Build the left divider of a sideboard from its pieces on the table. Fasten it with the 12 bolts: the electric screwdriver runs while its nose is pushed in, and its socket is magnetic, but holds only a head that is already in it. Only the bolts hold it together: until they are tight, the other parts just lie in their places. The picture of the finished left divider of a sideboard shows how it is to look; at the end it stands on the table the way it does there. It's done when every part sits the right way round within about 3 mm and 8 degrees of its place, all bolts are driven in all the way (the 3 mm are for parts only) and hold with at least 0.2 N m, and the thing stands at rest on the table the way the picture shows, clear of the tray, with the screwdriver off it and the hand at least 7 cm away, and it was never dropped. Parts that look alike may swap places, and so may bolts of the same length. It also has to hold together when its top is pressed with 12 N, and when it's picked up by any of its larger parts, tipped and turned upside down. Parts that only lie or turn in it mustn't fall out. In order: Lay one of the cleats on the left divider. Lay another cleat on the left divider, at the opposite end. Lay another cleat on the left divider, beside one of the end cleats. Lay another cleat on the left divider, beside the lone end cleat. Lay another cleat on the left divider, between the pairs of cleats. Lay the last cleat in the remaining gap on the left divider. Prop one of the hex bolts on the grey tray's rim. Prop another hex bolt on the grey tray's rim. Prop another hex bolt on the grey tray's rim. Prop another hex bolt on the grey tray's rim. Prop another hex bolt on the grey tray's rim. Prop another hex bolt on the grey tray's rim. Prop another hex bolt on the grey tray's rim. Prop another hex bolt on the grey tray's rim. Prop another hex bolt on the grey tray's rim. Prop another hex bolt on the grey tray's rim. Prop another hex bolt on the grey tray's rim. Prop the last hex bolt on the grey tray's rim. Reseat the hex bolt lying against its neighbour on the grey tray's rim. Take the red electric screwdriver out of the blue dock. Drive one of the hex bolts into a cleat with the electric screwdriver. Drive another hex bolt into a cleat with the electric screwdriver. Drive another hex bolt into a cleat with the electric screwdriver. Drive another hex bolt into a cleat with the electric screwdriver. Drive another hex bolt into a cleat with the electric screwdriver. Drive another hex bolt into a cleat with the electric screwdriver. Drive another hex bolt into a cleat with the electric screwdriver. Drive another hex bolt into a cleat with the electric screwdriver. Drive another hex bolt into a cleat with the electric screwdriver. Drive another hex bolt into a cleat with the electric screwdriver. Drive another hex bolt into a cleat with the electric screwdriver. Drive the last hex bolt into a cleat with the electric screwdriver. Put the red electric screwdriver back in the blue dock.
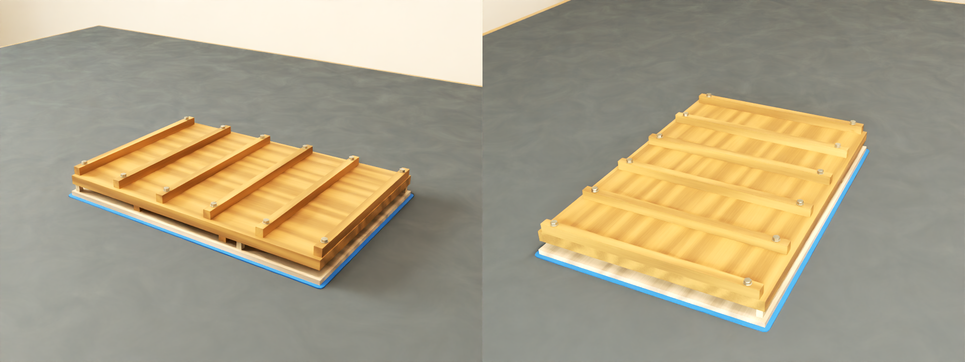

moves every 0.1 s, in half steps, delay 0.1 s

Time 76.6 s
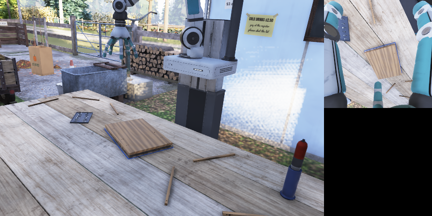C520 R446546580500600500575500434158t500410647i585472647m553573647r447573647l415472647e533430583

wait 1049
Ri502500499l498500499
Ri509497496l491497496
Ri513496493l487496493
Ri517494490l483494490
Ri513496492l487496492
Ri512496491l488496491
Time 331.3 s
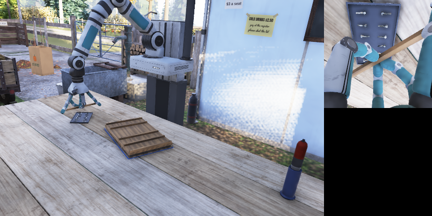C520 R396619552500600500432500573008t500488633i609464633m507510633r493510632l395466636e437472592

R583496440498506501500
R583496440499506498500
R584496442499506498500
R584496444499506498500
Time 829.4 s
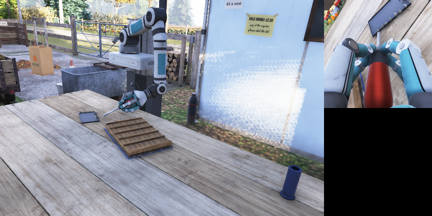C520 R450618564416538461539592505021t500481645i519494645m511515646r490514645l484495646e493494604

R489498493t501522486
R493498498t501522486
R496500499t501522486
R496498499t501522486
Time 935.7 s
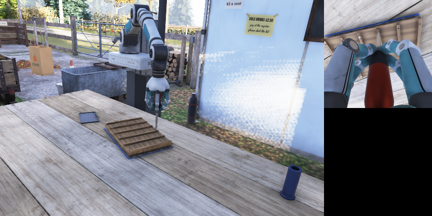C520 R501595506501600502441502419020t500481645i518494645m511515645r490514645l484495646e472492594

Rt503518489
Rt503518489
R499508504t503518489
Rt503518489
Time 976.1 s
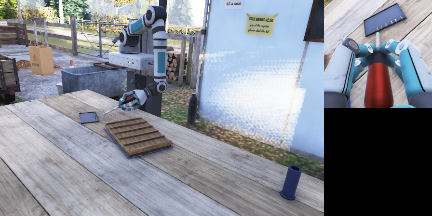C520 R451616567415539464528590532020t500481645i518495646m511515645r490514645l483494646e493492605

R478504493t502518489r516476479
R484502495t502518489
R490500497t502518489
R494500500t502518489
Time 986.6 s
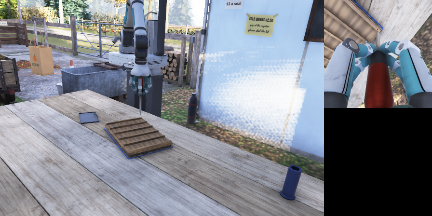C520 R478588545501600501594498533020t500481646i518494646m510514646r490514645l483494646e459458619

Rt501518489
Rt501518489
Rt501518489
Rt501518489m488482487
Rt501518489
Rt501518489
R499498503t501518489r516478481
R499502503t501518489
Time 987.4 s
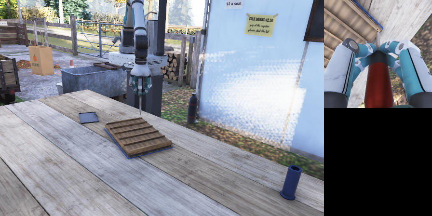C520 R478588545501600501594498533020t500481646i518494646m510514646r490514645l483494646e459458619

R499508503t501518489
R498510501t501518489
R498510501t501518489
R498510501t501518489
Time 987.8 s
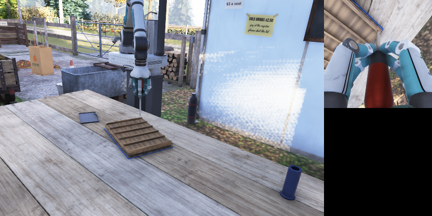C520 R478591545501600501594498533020t500481646i518494646m511514646r490514645l483494646e460459618

R499508503t501518489
R499504503t501518489
Rt501518489
Rt501518489
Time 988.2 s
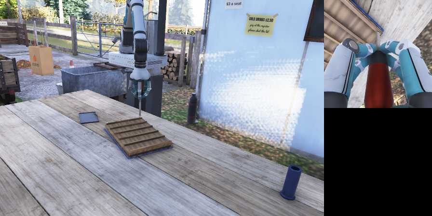C520 R478593545501600501594498533020t500481646i518494646m511514646r490514645l483494646e460460616

Rt501518489
Rt501518489
Rt501518489
R501498502t501518489
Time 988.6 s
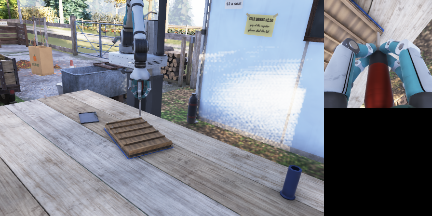C520 R478593545501600501594498533020t500481646i518494646m511514646r490514645l483494646e460460616

R501502502t501518489
R501504504t501518489
R501506504t501518489
R499506503t501518489
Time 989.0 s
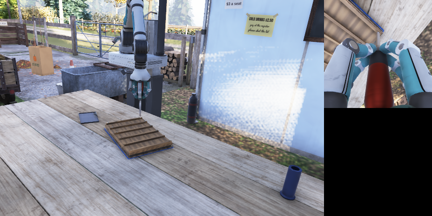C520 R478594545501600501594498533020t500481646i518494646m511514646r490514645l483494646e460460616

R499508503t501518489
Rt501518489m488482486r516477481l527507482
R499506503t501518489
Rt501518489
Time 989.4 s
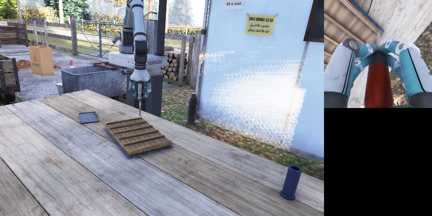C520 R478595545501600501594499533020t500481646i518494646m511514645r490514645l483494646e460461615

Rt501518489
Rt501518489i472509480
Rt501518489
R499506504t501518489
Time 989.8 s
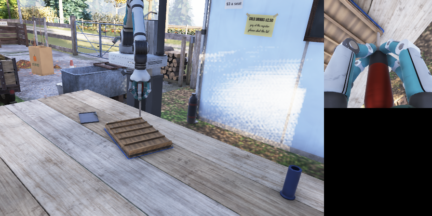C520 R478595545501600501594498533020t500481646i518494646m511514645r490514645l483494646e460461615

Rt501518489
Rt501518489
Rt501518489
R499506504t501518489
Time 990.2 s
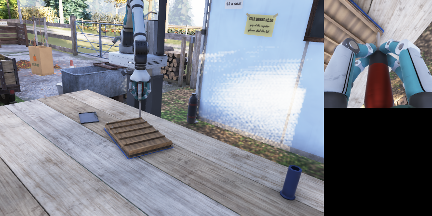C520 R478595545501600501594499533020t500481646i518494646m511514645r490514645l483494646e460461615

Rt501518489
Rt501518489
R499506503t501518489
Rt501518489
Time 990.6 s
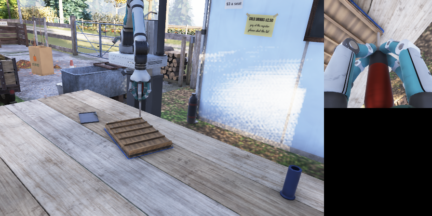C520 R478595545501600501594499533020t500481646i518494646m511514645r490514645l483494646e460461615

Rt501518489
R499506503t501518489r515477481
Rt501518489
R499508503t501518489
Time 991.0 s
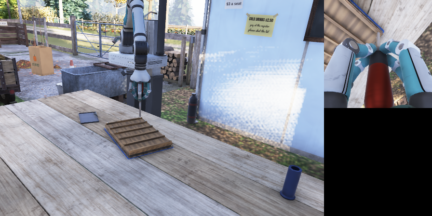C520 R478596545501600501594499533020t500481646i518494646m511514645r490514645l483494646e460461615

Rt501518489
Rt501518489
Rt501518489
R499508503t501518489
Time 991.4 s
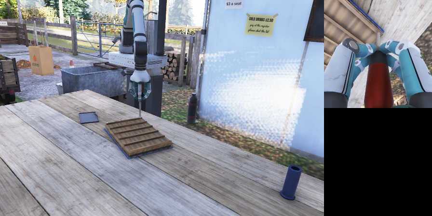C520 R478596545501600501594499533020t500481645i518494646m511514645r490514645l483494646e460461615

Rt501518489
R499508504t501518489
Rt501519489
Rt501519489
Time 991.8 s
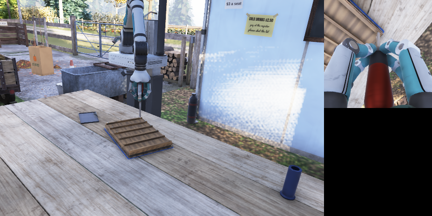C520 R478596545501600501594499533020t500481645i518494646m511514645r490514645l483494646e460461615

R499508503t501519489
Rt501518489
R499510503t501518489i473510480
Rt501518489l526507482
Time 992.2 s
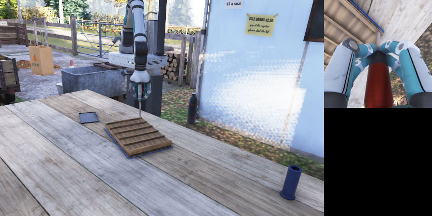C520 R478596545501600501594499533020t500481646i518494646m511514645r490514645l483494646e460462615

Rt501518489
Rt501518489
Rt501518489
R499510504t501518489
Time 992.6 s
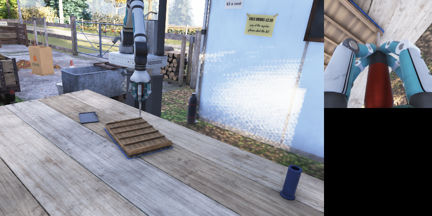C520 R478596545501600501594499533020t500481645i518494646m511514645r490514645l483494646e460462614

Rt501518489
Rt501518489
Rt501518489
Rt501518489
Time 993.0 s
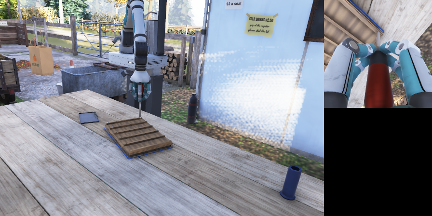C520 R478596545501600501594499533020t500481645i518494646m511514645r490514645l483494646e460462614

Rt501518489
Rt501518489
Rt501518489
Rt501518489
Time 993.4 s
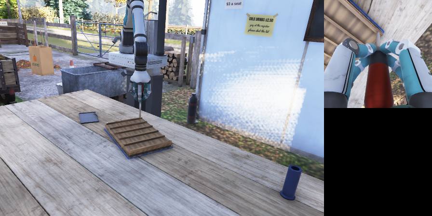C520 R478597545501600501594499533020t500481645i518494646m511514645r490514645l483494646e461462614

Rt501518489
Rt501518489
Rt501518489
Rt501518489
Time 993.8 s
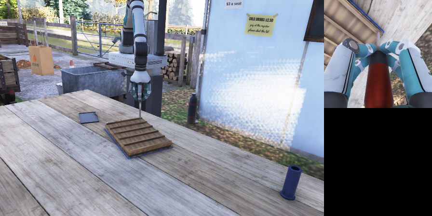C520 R478597545501600501594499533020t500481645i518494646m511514645r490514645l483494646e461462614

Rt501518488
Rt501518488
R497506503500500500500t501519488i472510479m486483486l527506482
Rt501520488i472515478m480485485r511473480l529500481
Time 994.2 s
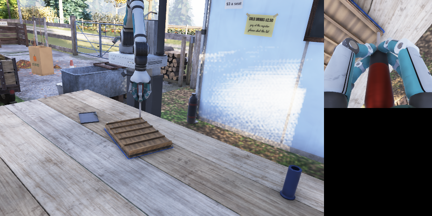C520 R478597545501600501594499534021t500481645i517490645m515511645r494516645l483499645e461462614

Rt501520487i472515477r510472479
Rt501520487
Rt501520487r514474479
Rt501520488m485481485l529505480
